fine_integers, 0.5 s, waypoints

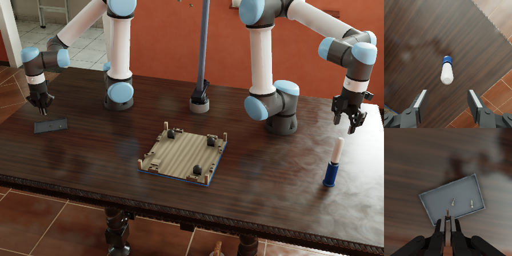R 358 -661 100, 0 1 -100, -18 98 1, 6. L 429 635 284, 2 -2 -100, 75 66 0, 63. Camera 1724 401 1075, -80 -20 -56, -25 97 1
35787,-66054,10007,2890,-31263,-106,608,42929,63463,28382,12874,28414,-117,6258

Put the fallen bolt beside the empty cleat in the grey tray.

36244,-69133,4509,4327,-31093,102,11,42919,63448,28411,12876,28417,-157,6265
